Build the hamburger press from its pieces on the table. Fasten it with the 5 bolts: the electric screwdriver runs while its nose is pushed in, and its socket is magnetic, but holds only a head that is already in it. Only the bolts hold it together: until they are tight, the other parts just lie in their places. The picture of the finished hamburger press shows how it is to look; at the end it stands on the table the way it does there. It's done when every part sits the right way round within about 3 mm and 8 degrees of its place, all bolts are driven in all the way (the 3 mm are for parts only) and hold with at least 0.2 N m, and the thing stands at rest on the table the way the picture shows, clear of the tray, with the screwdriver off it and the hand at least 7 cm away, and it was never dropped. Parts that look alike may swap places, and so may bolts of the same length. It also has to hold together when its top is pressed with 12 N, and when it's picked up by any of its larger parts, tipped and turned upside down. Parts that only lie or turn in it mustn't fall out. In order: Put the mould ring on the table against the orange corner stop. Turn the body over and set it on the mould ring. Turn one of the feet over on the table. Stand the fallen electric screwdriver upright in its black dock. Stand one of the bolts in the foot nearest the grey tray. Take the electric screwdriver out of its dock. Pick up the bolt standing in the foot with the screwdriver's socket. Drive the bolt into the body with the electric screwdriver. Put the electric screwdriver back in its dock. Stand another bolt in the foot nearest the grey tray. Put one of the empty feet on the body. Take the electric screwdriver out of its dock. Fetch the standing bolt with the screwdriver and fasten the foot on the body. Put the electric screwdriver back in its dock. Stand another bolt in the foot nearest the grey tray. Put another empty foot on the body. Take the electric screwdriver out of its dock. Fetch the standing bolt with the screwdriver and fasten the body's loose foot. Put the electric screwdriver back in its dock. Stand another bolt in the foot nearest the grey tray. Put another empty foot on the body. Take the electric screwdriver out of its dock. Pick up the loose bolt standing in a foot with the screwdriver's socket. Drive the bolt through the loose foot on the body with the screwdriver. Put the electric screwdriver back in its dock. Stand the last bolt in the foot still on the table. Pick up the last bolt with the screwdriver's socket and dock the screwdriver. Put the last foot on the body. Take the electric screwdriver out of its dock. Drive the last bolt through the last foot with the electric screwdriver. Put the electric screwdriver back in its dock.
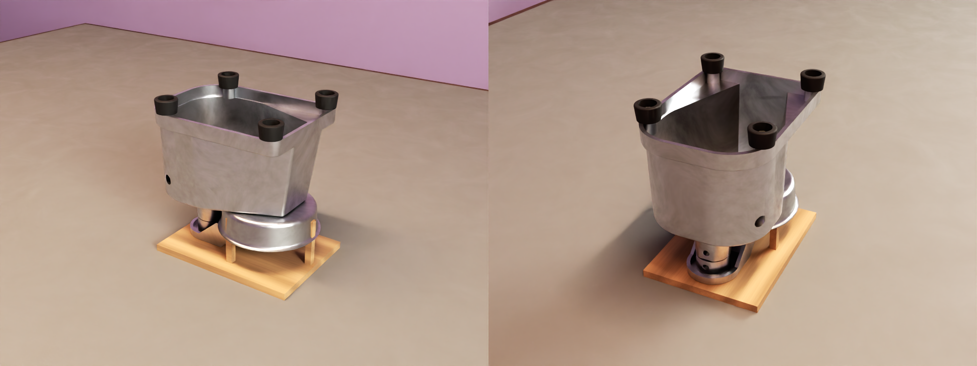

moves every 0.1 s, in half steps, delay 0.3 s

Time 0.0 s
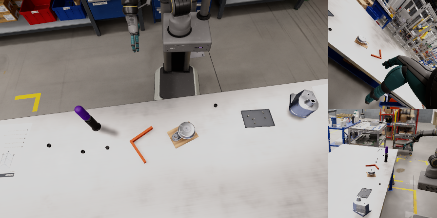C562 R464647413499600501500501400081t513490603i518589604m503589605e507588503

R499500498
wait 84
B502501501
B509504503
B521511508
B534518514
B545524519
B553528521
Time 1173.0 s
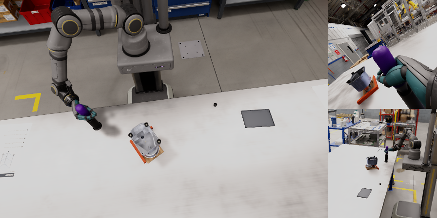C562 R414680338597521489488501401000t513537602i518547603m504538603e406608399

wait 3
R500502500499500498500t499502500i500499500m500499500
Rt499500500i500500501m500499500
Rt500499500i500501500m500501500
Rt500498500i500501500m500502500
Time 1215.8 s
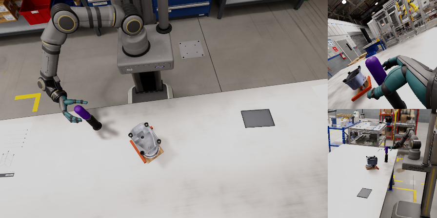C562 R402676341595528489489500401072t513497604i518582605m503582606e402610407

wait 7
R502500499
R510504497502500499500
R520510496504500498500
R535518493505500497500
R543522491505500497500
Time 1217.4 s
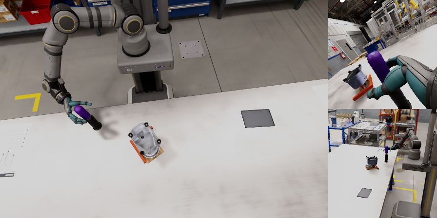C562 R407679339596527490489503401072t513497604i518582605m503582606e402609406

R520498498t500501500i500499500m500500499
Rt500511500i500493500m500496499
Rt500521499i500487500m500493499
Rt501525497i500484499m500491499
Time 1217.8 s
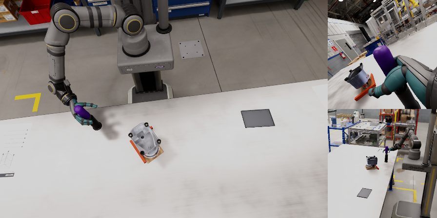C562 R413680339596526490489504401063t513502604i518577605m503578606e403608405

Rt500492500i500504500m500500501
hold
Rt499498501i500497500m500498501
Rt499504500i500496500m500495500
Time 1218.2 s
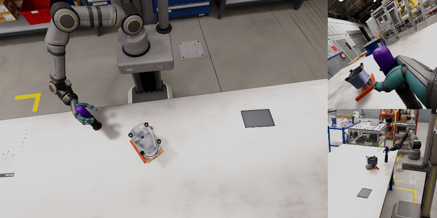C562 R413680338596527490489504401033t514522603i518564605m503571604e404607405

Rt500503500i500496500
Rt500503500i500496500m500495500
Rt500505500i500495500m500495500
Rt500504500i500495500m500495500
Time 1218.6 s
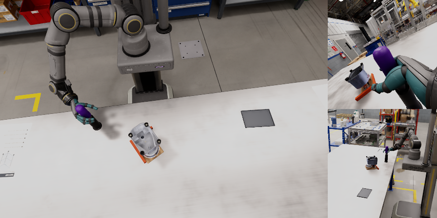C562 R413680339596527490489504401042t513514605i518566606m503570605e404607405

Rt500505500i500494500m500495500
Rt500505500i500494500m500495500
Rt500505500i500494500m500495500
Rt500506500i500494500m500495500
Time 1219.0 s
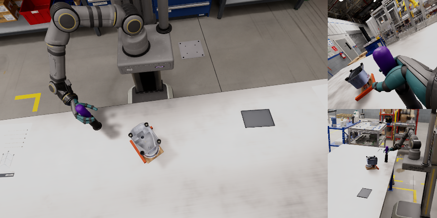C562 R413680339596527490489504401034t513517605i517562606m503564605e404607405

Rt500506500i500499500m500495500
Rt500506500m500495500
Rt500506500m500495500
Rt500506500m500495500
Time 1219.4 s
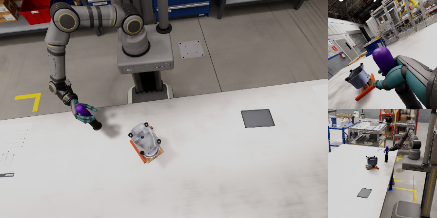C562 R413680338596527490489504401021t513523605i517555606m504558605e404607405

Rt500506500m500494500
Rt500507500m500494500
Rt500502500m500494500
Rt500500499m500494500
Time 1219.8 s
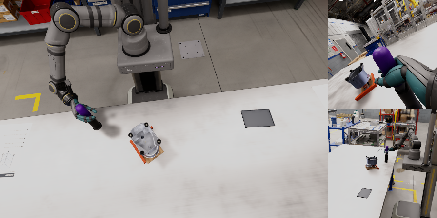C562 R413680338596527490489504401012t513530605i518557606m504552606e404607405

Rt500500499m500494500
Rt500507498i500496499m500499499
Rt500511497i500494498m500500498
Rt501514496i500492498m500500498
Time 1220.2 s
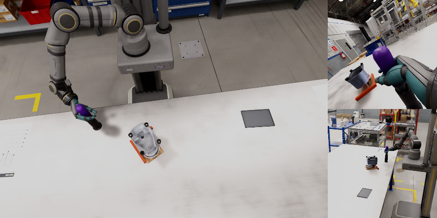C562 R413680339596526490489504401007t513532605i518557606m504545606e404607405

Rm500498498
Rt501508497m500497499
hold
hold
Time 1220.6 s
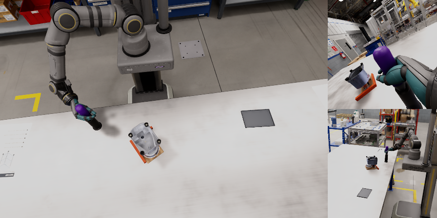C562 R413680339596526490489504401000t513538604i518553604m503544604e404607405

hold
Rt500507498
hold
hold
R499496498t500509497
